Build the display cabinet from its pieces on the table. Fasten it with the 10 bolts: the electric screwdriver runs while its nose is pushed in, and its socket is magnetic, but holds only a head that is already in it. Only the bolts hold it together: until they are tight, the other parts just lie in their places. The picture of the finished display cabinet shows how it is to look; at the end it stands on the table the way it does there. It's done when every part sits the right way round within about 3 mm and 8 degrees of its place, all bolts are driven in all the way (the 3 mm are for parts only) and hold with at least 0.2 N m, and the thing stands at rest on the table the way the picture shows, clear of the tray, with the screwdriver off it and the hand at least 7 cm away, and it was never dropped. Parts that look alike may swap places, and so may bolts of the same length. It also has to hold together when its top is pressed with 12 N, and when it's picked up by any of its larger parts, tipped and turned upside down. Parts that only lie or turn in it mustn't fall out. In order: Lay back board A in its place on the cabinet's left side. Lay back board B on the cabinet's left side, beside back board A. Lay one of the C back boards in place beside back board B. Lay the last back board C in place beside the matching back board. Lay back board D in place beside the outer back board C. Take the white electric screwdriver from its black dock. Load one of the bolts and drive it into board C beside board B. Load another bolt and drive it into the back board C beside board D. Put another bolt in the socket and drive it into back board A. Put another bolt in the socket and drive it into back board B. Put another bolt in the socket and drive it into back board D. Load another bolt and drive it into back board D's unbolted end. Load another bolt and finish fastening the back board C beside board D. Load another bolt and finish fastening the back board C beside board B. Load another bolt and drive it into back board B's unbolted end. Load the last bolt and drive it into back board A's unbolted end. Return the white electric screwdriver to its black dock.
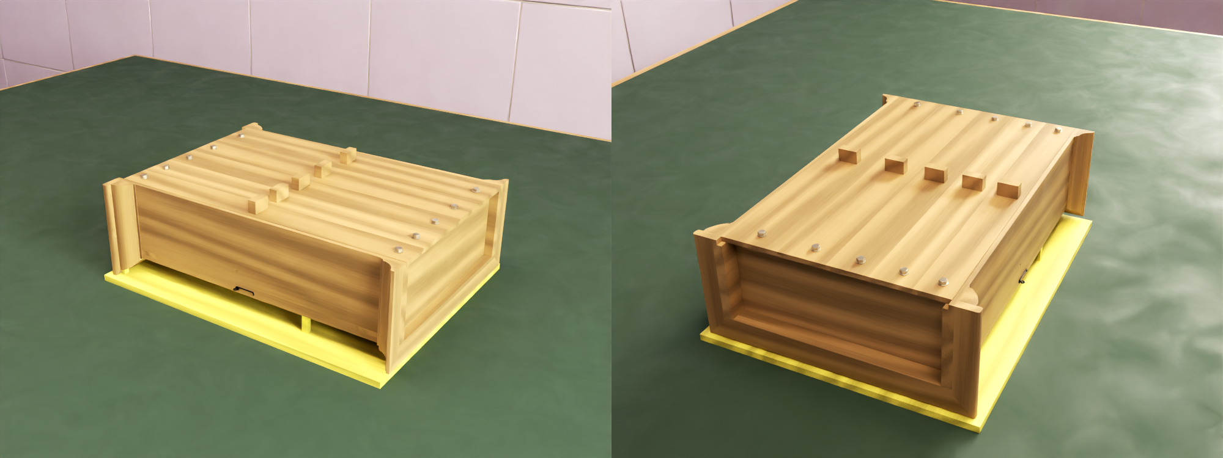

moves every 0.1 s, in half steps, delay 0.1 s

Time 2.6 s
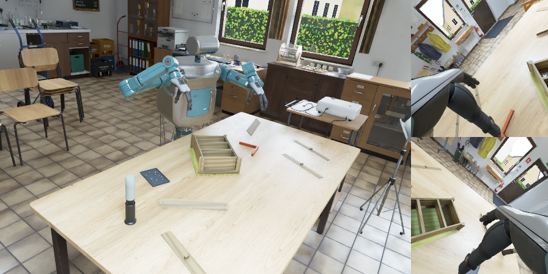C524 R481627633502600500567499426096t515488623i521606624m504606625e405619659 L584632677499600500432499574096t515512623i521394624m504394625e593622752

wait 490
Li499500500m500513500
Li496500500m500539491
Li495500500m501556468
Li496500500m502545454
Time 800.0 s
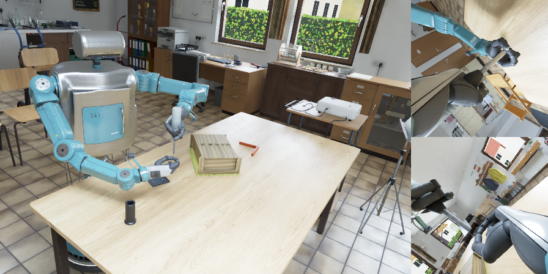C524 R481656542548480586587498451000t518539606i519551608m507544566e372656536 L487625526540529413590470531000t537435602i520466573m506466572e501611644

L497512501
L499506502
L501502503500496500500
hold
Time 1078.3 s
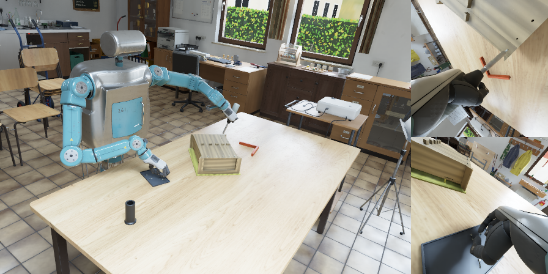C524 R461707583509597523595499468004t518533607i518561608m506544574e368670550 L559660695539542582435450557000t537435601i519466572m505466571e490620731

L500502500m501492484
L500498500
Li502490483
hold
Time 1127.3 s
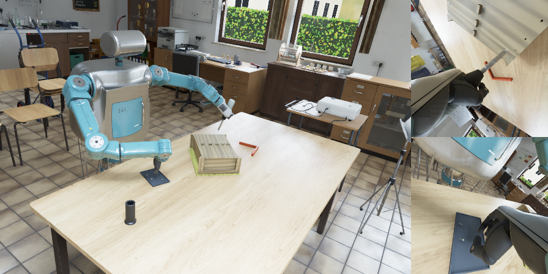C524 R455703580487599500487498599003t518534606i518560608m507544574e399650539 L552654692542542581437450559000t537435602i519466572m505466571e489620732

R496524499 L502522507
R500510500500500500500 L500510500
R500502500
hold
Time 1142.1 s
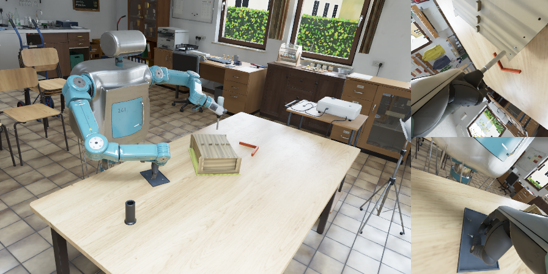C524 R454707579488599499485499599003t518534606i518560608m507544574e399651540 L541647686558528577429471564000t537435602i520466572m506466571e487620735

L472478405500528500500
L471480408497528501500
L473482409498528499500
L476482408500528500500
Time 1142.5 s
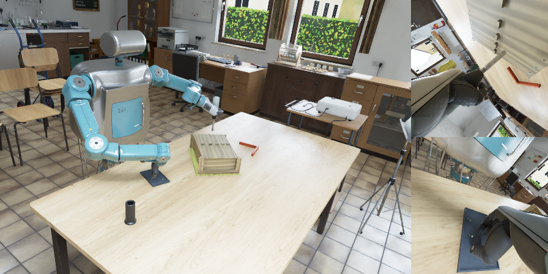C524 R454707579488599499485499599003t518534606i518560608m507544574e399651540 L535643665573528563444472578000t537435602i520466572m506466571e492631723

L479482405499528502500e526530433
L479480405499528502500
L478478406500528500500
L478476406498530499500
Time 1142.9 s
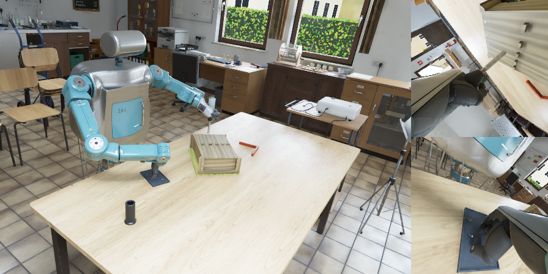C524 R454707579488599499485499599003t518534606i518560608m507544574e399651540 L531639644584528547461471587000t537435602i520466572m506466571e497638708

L478478406497530501500
L477482408499528502500
L478482413499528502500
L478480413497530501500
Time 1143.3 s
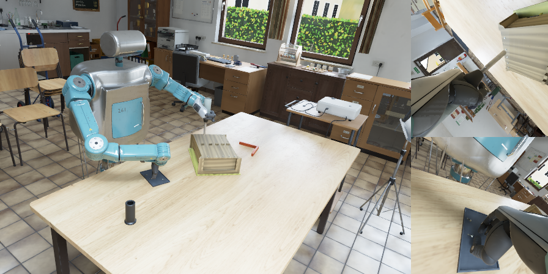C524 R454707579488599499485499599003t518534606i518560608m507544574e399651540 L526635623592528528481471594000t537435602i520466572m506466571e499640693

L474478412497530501500
L469478410499530502500
L465476407499530502500
L470476406499528502500e504484438
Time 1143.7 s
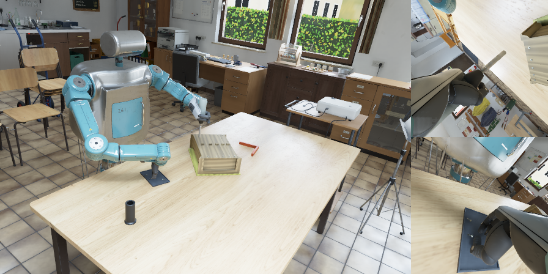C524 R454707579488599499485499599003t518534606i518560608m507544574e399651540 L520630603596528507502471596000t537435602i520466572m506466571e500639679

L476476408499528502500
L479478409499530502500
L479480409499530502500i502491483
L479484415499528502500
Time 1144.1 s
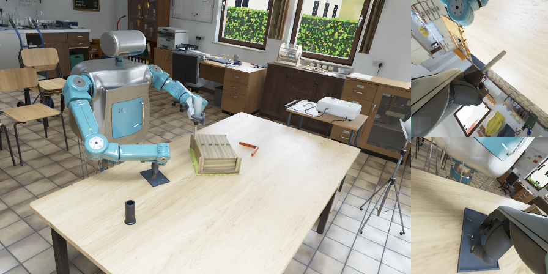C524 R454707579488599499485499599003t518534606i518560608m507544574e399651540 L515626581595528487521471593000t537435602i519466572m506466571e500635667

L483484425499526502500
L488486439497520501500
L493490458497514501500
L494496475499510502500
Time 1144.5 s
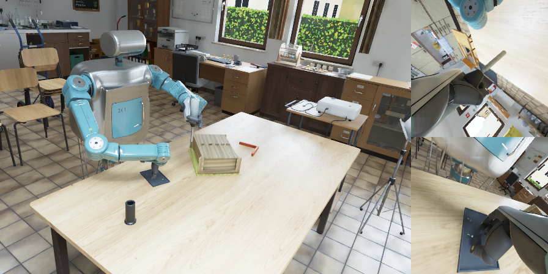C524 R454707579488599499485499599003t518534606i518560608m507544574e399651540 L512623567592528473535472589000t537435602i519466572m506466571e499633660

L497498489
L501498498
hold
hold
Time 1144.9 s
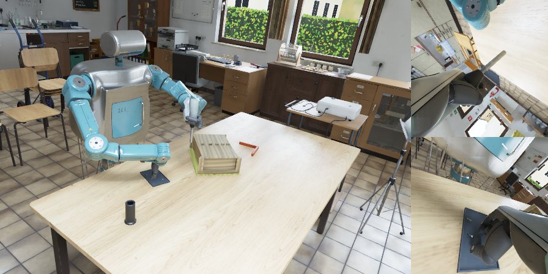C524 R454707579488599499485499599003t518534606i518560608m507544574e399651540 L512623566591528471537472589000t537435602i519466572m506466571e499632659

hold
L499500502502500501500
hold
L498498499501500503500m500492483
hold
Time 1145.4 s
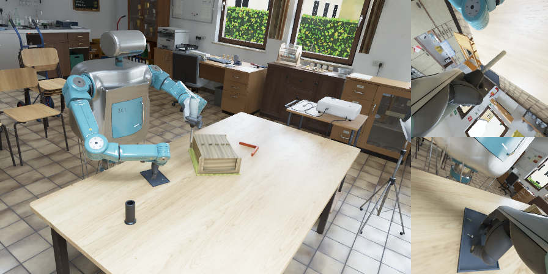C524 R454707579488599499485499599003t518534606i518560608m507544574e399651540 L512623566591529471537471588000t537435602i519466572m505466571e499632659

hold
hold
hold
hold
hold
Lt497497498
hold
Lm501492483
hold
hold
hold
hold
hold
hold
hold
Lt498497499
hold
hold
hold
hold
hold
Lm501492484
hold
hold
hold
Lt498496498
hold
hold
hold
hold
hold
Lt497496498
hold
hold
hold
hold
hold
hold
hold
hold
hold
Li503490484
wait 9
Lm500492484
R496502499 Li502490483
R492504499
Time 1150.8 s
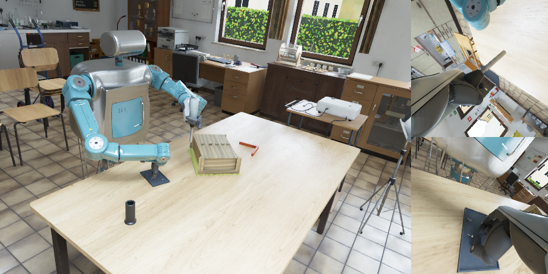C524 R454707579488599499485499599003t518534606i518560608m507544574e398651540 L511623566591529471537472588000t537435602i520466572m505466571e499632659

R490506499
R490506499
R490508497
R492510498
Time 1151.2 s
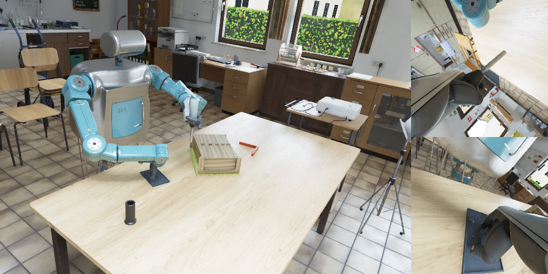C524 R451708579488599499485499599003t518534606i518560608m507544574e396652540 L511623566591529471537472588000t537435602i519466572m505466571e499632659

R494510498
R496508499
R498508499
R499508502
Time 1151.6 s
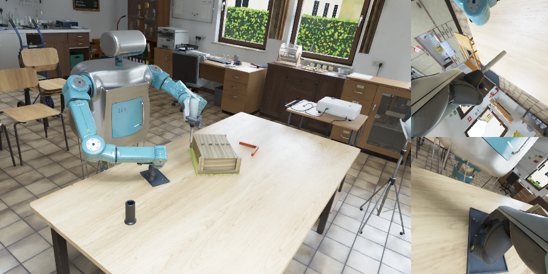C524 R451710578488599499485499599003t518534606i518560608m507544574e396653540 L511623566591529471537472588000t537435602i519466572m505466571e499632659

R499506502
R500504500
R500504500 Lt498496497
R500504500 Lm501492484
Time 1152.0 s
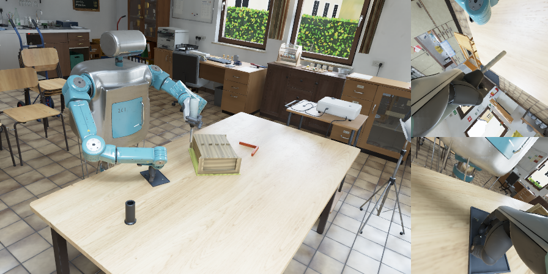C524 R451712579488599499485499599003t518534606i518560608m507544574e396653540 L511623566591529471537472588000t537435602i519466572m505466571e499632659

R500504500
R502504501
R500500500
hold
